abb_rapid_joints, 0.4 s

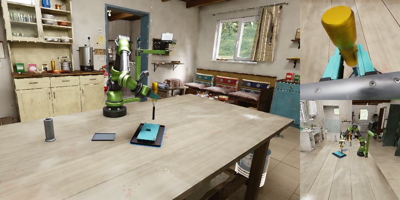R joints -1 21 -23 115 28 106 6, 352 72 196, 1 88 -48, 100 -1 0, 29. Camera 1120 -569 438, -76 60 -25, 61 79 3
MoveAbsJ [-0.8,20.9,-22.8,115.1,28.3,106.5,6.0], vmax, fine, tool0;
g_MoveTo 29.3;

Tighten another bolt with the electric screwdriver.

MoveAbsJ [4.7,18.2,-23.9,119.2,21.1,110.4,-0.2], vmax, fine, tool0;
g_MoveTo 0.4;
